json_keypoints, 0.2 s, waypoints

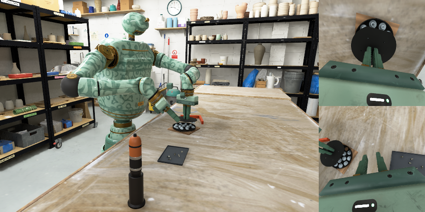R 515 -216 116, 58 40 -71, 57 -82 0, 25. L 479 -20 68, 0 -1 -100, -99 11 0, 7. Base. Camera 919 -1040 385, -50 83 -23, 86 52 0
{"right": {"points": [445.5, -264.0, 201.1, 502.1, -197.6, 115.6, 527.9, -234.9, 115.7]}, "left": {"points": [479.7, -18.2, 188.5, 466.1, -18.4, 68.5, 492.8, -21.5, 68.5]}, "base": [0.0, 0.0, 0.000]}

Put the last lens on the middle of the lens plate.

{"right": {"points": [445.3, -263.8, 201.2, 502.0, -197.3, 115.8, 527.7, -234.5, 115.9]}, "left": {"points": [481.6, -36.5, 183.9, 471.7, -35.5, 63.9, 491.6, -38.0, 63.9]}}
